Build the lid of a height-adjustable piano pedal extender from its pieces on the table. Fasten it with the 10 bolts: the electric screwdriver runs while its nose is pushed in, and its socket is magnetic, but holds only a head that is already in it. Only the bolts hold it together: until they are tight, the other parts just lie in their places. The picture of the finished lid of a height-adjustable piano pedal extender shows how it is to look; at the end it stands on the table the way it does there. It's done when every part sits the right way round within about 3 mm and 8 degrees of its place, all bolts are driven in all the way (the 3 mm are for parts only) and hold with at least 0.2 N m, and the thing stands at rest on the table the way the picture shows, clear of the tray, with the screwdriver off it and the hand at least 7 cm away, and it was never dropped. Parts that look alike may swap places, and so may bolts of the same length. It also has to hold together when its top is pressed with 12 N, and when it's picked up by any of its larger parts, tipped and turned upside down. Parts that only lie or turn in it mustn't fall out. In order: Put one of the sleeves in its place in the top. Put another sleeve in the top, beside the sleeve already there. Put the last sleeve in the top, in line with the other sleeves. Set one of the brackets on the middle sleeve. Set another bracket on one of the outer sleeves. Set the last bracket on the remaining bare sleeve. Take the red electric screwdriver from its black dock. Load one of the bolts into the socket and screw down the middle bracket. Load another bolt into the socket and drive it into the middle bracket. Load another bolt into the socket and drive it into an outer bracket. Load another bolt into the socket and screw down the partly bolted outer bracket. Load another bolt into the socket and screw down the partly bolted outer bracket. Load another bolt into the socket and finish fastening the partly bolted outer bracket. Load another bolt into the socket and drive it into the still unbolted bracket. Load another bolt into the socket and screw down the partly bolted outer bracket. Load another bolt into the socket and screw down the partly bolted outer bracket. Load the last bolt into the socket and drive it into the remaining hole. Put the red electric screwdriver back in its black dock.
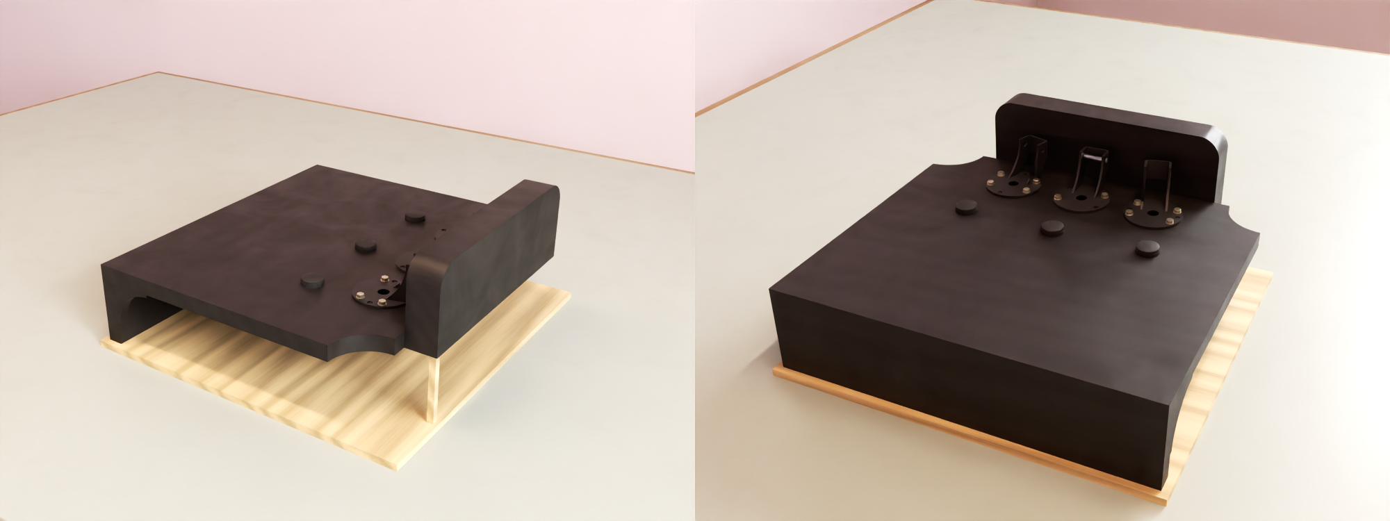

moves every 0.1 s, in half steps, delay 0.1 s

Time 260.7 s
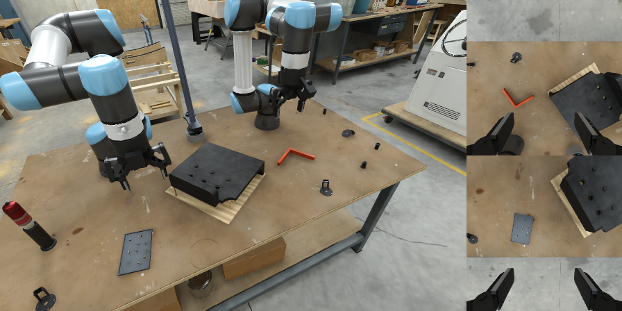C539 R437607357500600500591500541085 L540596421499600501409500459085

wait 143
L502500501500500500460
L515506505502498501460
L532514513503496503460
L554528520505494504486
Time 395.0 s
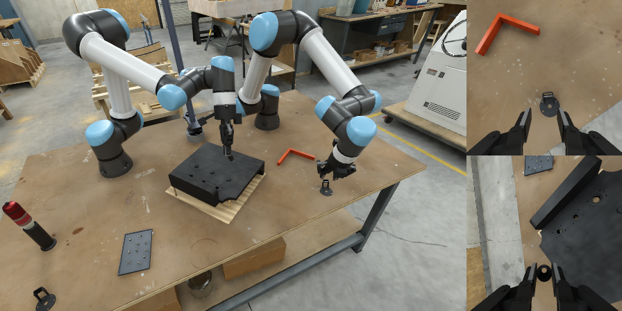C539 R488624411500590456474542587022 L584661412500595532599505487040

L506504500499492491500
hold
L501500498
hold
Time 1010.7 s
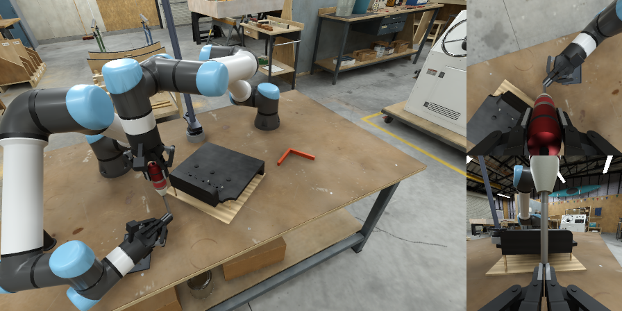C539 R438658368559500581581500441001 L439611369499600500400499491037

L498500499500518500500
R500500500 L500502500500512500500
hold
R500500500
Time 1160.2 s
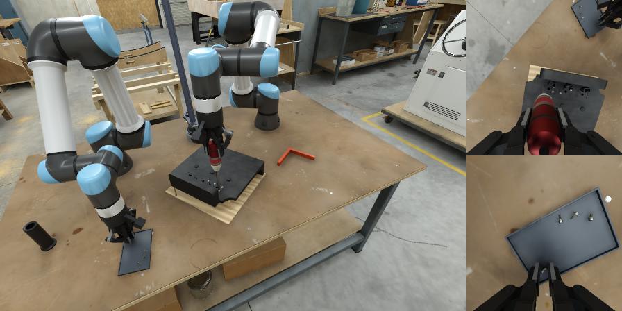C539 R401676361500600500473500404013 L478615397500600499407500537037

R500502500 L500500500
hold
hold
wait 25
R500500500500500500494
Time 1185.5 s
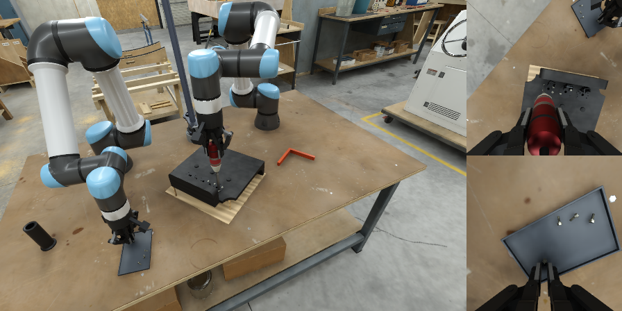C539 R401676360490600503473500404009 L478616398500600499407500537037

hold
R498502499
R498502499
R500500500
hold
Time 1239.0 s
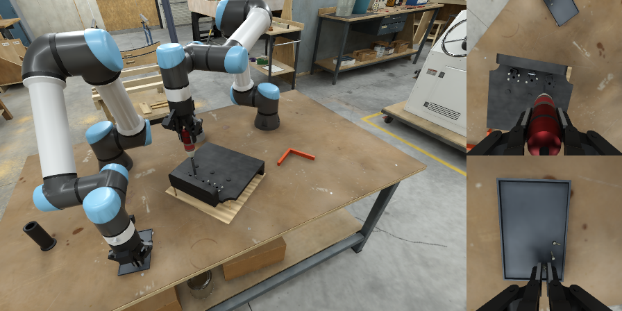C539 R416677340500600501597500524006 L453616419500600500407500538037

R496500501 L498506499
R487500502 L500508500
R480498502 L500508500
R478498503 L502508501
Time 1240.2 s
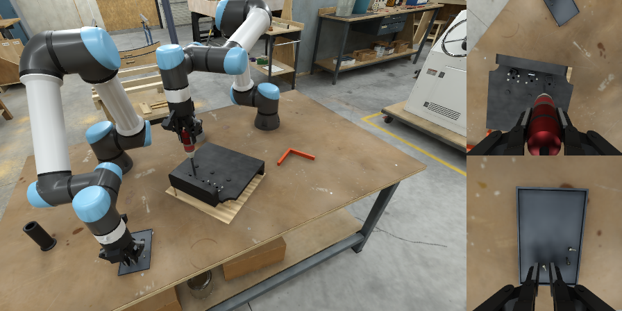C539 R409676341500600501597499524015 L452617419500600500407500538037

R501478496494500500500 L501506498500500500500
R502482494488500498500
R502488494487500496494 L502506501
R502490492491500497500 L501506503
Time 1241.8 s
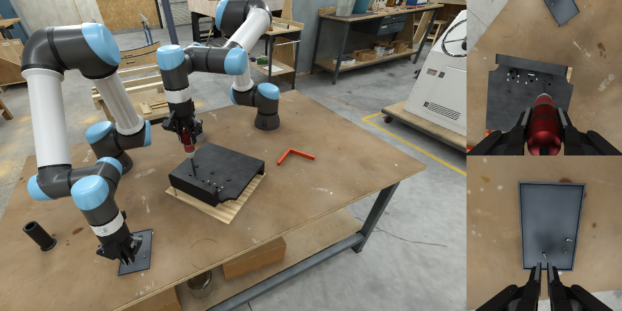C539 R410671339503600491597499524009 L453617419500600499407500538037

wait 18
L500506500
L500508500
L500510500
hold
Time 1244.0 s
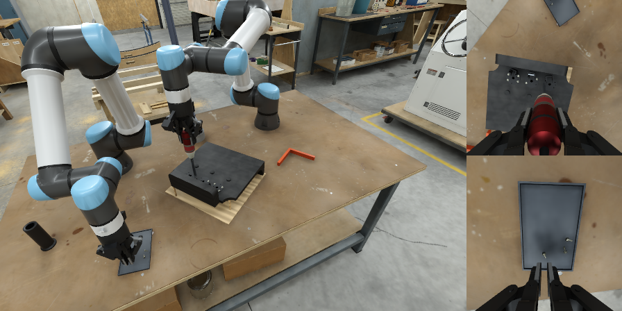C539 R410671339503600491597499524009 L453617419500600500407500538037

hold
L500508500
L502510501
hold
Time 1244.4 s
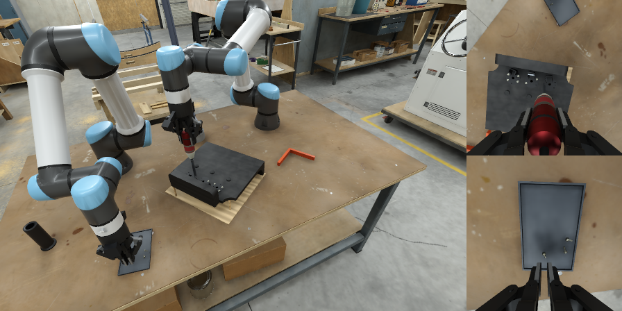C539 R410671339503600491597499524009 L453618419500600500407500538037

L499508502
hold
hold
L500510500
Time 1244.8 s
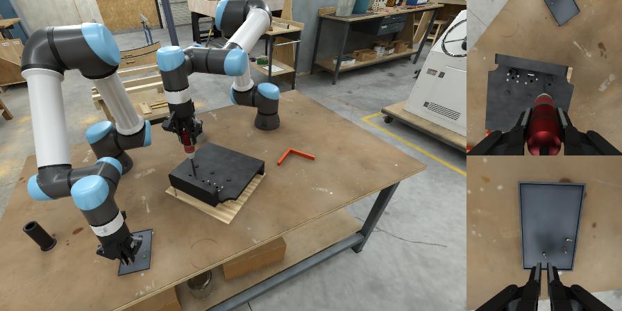C539 R410671339503600491597499524009 L453618419500600499407500538037

hold
hold
hold
hold
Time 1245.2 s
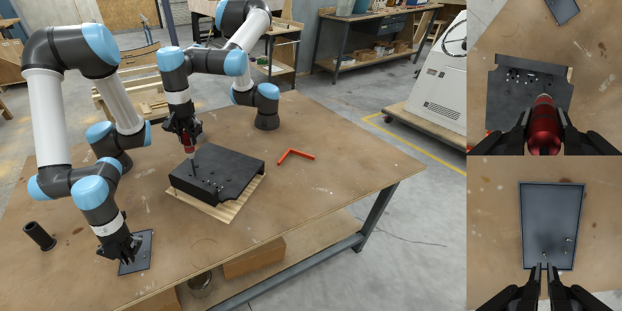C539 R410671339503600491597499524009 L453618419500600499407500538037

hold
hold
hold
hold
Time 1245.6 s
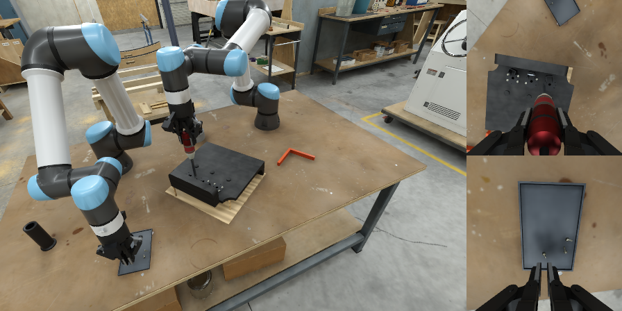C539 R410671339503600491597499524009 L453618419500600499407500538037

hold
hold
hold
hold
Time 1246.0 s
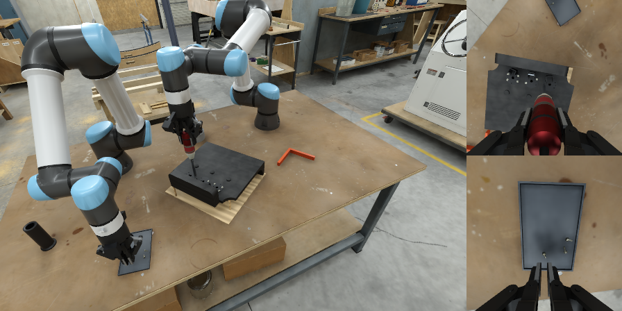C539 R410671339503600491597499524009 L453618419500600499407500537037

hold
hold
hold
hold
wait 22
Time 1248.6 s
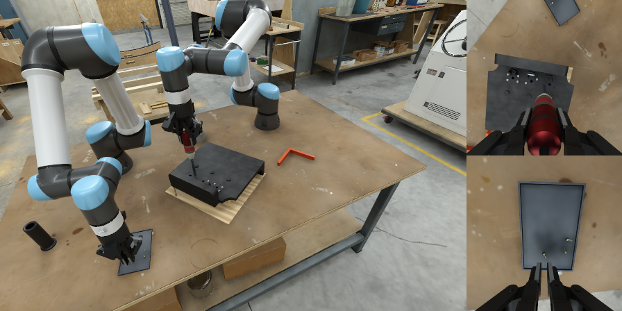C539 R410671339503600491597499524009 L453618419500600499407500538037

hold
hold
hold
L500506500
L500502500
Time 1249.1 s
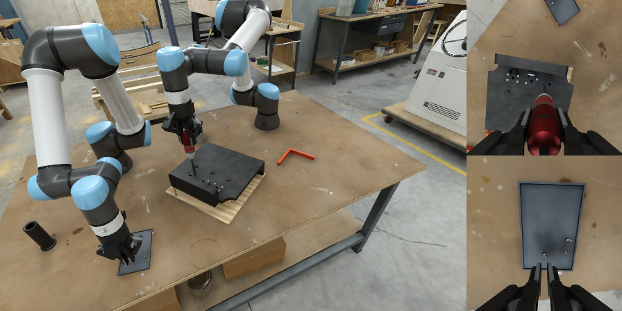C539 R410671339503600491597499524009 L453618419500600499407500538037

L503496499
L502492501
L500490500
L499488502
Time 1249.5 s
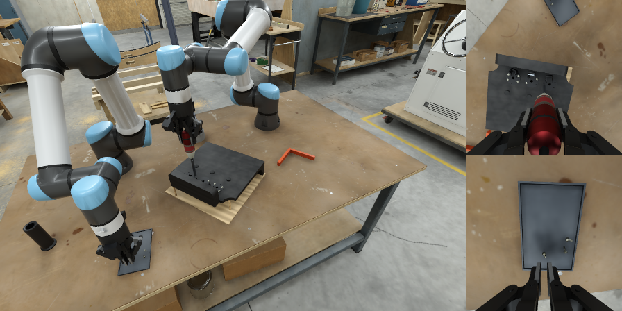C539 R410671339503600491597499524009 L453617419500600500407500538037

hold
hold
hold
hold
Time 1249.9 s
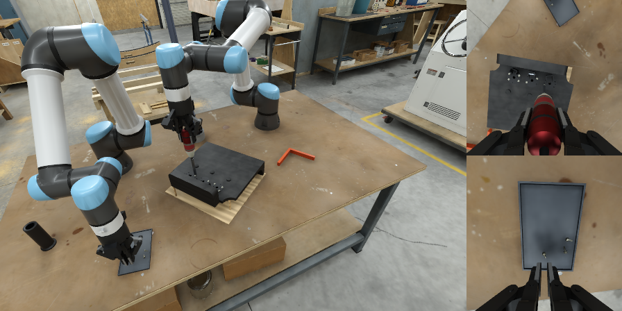C539 R410671339503600491597499524009 L453616419500600500407500538037

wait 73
R500502500500496500500
R502506501500490500500
R502508501500484500500
R502510501500482500500
R501512503500482500500
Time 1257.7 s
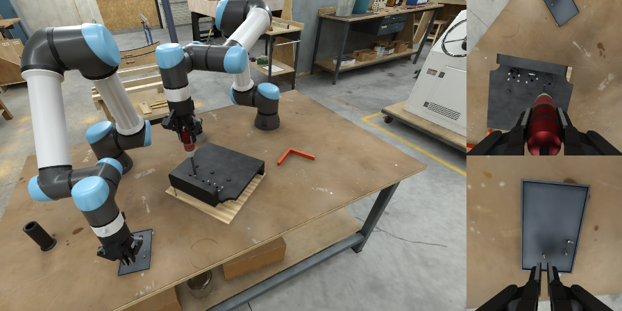C539 R410672339503600491595500532009 L453616419500600500407500538037

R501512503500482500500
R501508503498484499500
R502506501498490499500
R500506500500494500500
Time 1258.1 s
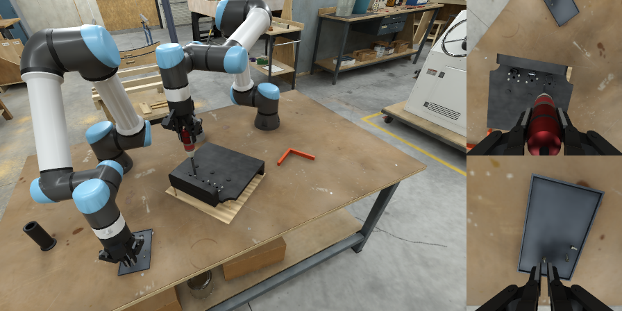C539 R410675339505599491590500544009 L453616419500600500407500538037

R500506500
R500506500
hold
R501504498
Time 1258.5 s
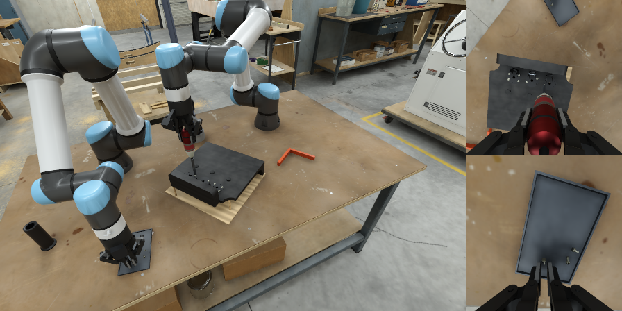C539 R410676339505600492589500545009 L453616419500600500407500538037

R501504498
R500504500
R500504500
hold
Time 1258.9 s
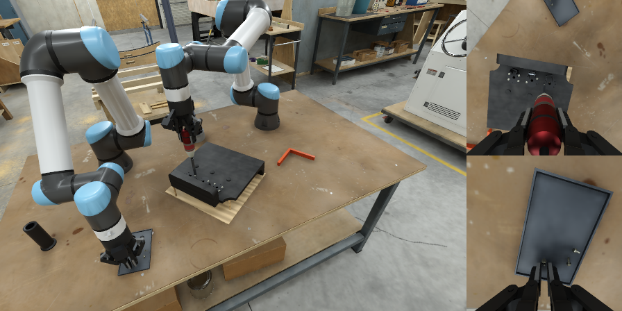C539 R410677339505600491589500545009 L453616419500600500407500538037

R500500500
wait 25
R500498500505500504500
R498498499509500505500
hold
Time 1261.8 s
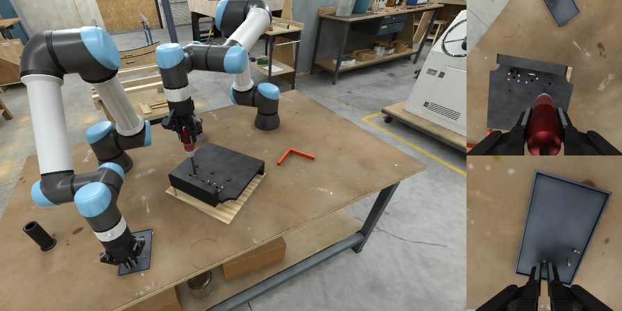C539 R410676339503600495589500545009 L453616419500600500407500538037

hold
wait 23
R502500501502500501500
hold
hold
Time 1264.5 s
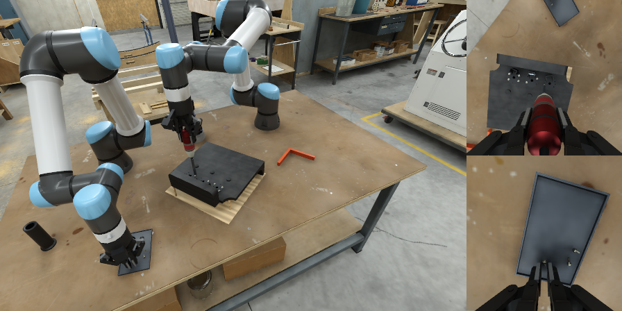C539 R410676339502600496589500545009 L453616419500600500407500538037

hold
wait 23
R501502498502500501500
hold
R501500498502500501500
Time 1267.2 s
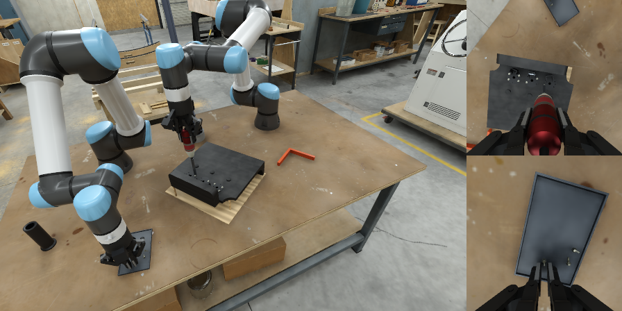C539 R410677339502600497589500545009 L453616419500600500407500538037

hold
R500500500
hold
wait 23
R500500500500500500491
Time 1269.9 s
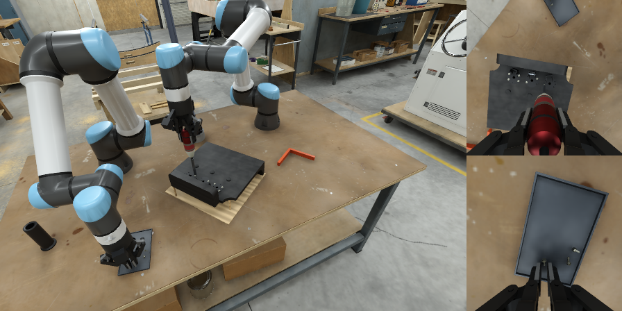C539 R410677339502600498589499545009 L453616419500600500407500538037

hold
hold
hold
hold
hold
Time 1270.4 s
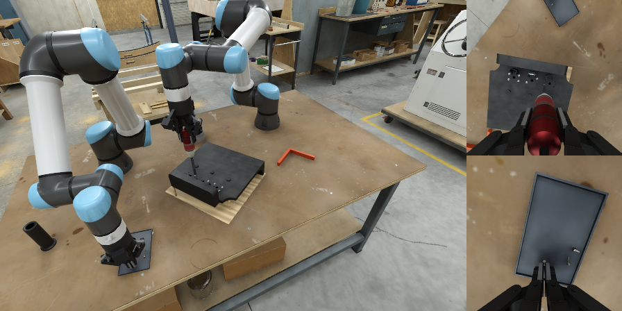C539 R410677339502600498589499545002 L453616419500600500407500538037

hold
hold
R500500500500500500506
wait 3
R500494500
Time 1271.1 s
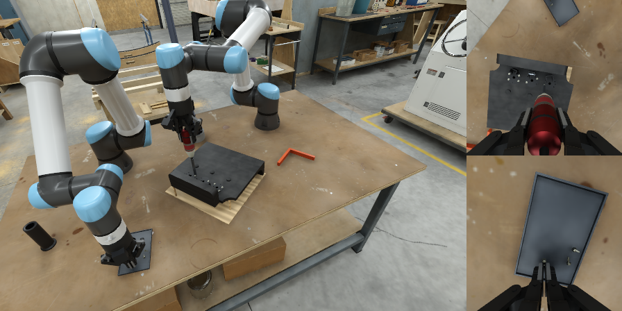C539 R410677339502600498589499545002 L453616419500600500407500538037

R501482503
R501476503
R500476500
R498484499
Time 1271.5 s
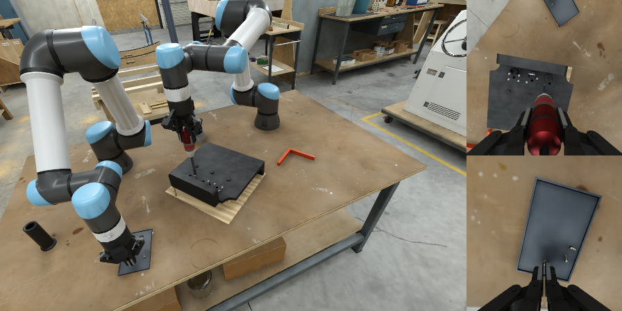C539 R411673339502600497589500545002 L453616419500600500407500538037

R500492500
hold
hold
hold
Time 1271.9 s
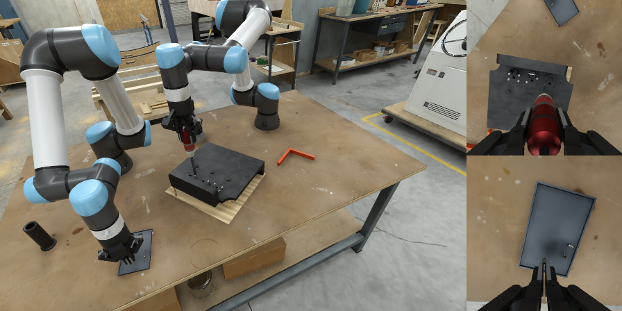C539 R411671339502600498589499545002 L453616419500600500407500538037

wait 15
R500494500502502501500 L500492500
R502484501504504501500 L500476500
R505478504511506499500 L501460496
R510484509520512498500 L504450487500504500500
